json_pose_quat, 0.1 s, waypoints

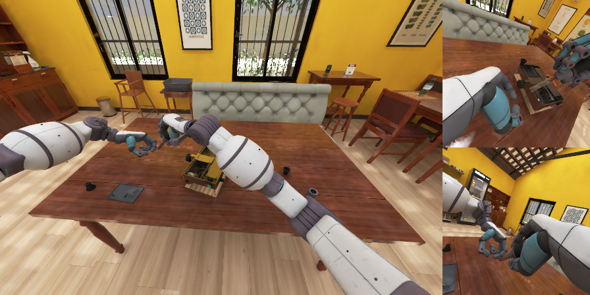R 755 241 298, 27 52 -81, 67 51 55, 23, tips 21 31 152, 33 75 154, 8 73 154. L 774 351 186, -46 -64 -62, -87 46 17, 5, tips 24 -39 133, 27 -76 136, 9 -54 93. Base. Head 0 38. Camera 217 0 661, 79 0 -62, 0 -100 0
{"right": {"position": [0.755, 0.241, 0.298], "rotation": [0.016, 0.390, 0.867, 0.309], "gripper": 0.023, "thumb": [0.021, 0.031, 0.152], "index": [0.033, 0.075, 0.154], "middle": [0.008, 0.073, 0.154]}, "left": {"position": [0.774, 0.351, 0.186], "rotation": [0.405, 0.496, -0.752, 0.155], "gripper": 0.005, "thumb": [0.024, -0.039, 0.133], "index": [0.027, -0.076, 0.136], "middle": [0.009, -0.054, 0.093]}, "base": [0.000, 0.000, 0.000], "head": [0.000, 0.664]}

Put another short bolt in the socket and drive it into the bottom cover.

{"right": {"position": [0.777, 0.211, 0.304], "rotation": [0.029, 0.432, 0.863, 0.261], "gripper": 0.008, "thumb": [0.024, 0.052, 0.146], "index": [0.031, 0.061, 0.149], "middle": [0.009, 0.067, 0.151]}, "left": {"position": [0.767, 0.362, 0.172], "rotation": [0.386, 0.452, -0.795, 0.126], "gripper": 0.000, "thumb": [0.025, -0.044, 0.132], "index": [0.028, -0.072, 0.133], "middle": [0.009, -0.053, 0.089]}, "base": [0.000, 0.000, 0.001], "head": [-0.002, 0.666]}
